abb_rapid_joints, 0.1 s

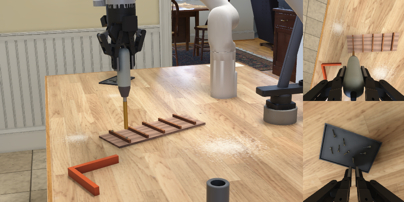R joints -46 42 11 99 -11 41 40, 354 -709 51, 0 1 -100, -39 -92 -1, 8. L joints 21 32 -18 79 10 71 30, 492 61 232, 0 0 -100, -94 -34 0, 36. Camera 678 1230 450, -21 -94 -27, -97 22 -3
T_ROB_R: MoveAbsJ [-45.6,41.7,10.8,98.9,-11.4,40.6,39.9], vmax, fine, tool0;
T_ROB_R: g_MoveTo 8.3;
T_ROB_L: MoveAbsJ [21.3,31.9,-17.6,78.9,9.7,70.7,30.3], vmax, fine, tool0;
T_ROB_L: g_MoveTo 35.6;

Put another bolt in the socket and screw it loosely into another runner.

T_ROB_R: MoveAbsJ [-43.9,43.2,12.1,96.2,-10.3,43.8,38.2], vmax, fine, tool0;
T_ROB_R: g_MoveTo 9.1;
T_ROB_L: MoveAbsJ [21.3,31.8,-17.6,78.8,9.7,70.9,30.4], vmax, fine, tool0;
T_ROB_L: g_MoveTo 25.8;
